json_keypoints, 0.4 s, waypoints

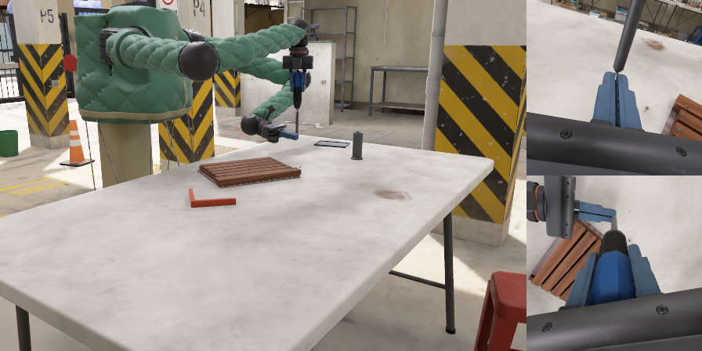R 708 17 295, 0 0 -100, 96 28 0, 31. L 699 17 109, 98 -14 -14, -14 -99 1, 1. Base. Camera 1387 -1719 470, -41 87 -27, 90 43 0
{"right": {"points": [707.7, 17.3, 415.3, 683.5, 9.7, 295.3, 732.5, 24.0, 295.3]}, "left": {"points": [581.1, 34.4, 126.1, 697.2, 6.6, 109.2, 700.2, 27.9, 109.0]}, "base": [0.0, 0.0, 0.000]}

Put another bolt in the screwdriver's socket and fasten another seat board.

{"right": {"points": [707.2, 16.2, 416.1, 697.6, 18.6, 296.1, 716.8, 13.0, 296.1]}, "left": {"points": [581.0, 34.3, 126.3, 697.2, 7.4, 109.8, 700.1, 27.2, 109.6]}}
